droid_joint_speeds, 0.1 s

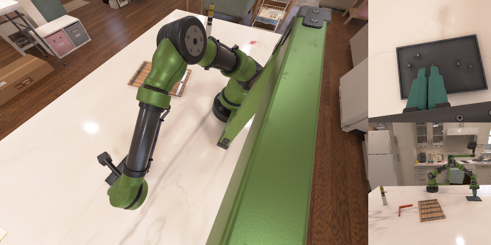R joints -54 52 35 84 -88 76 -83, 225 479 36, 50 -2 -87, -5 -100 -1, 6. Camera 12 442 530, 24 -44 -87, -88 -48 0

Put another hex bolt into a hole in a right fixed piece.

[0.35, -0.35, 0.09, 0.33, 0.31, 0.06, 0.03, 0.96]
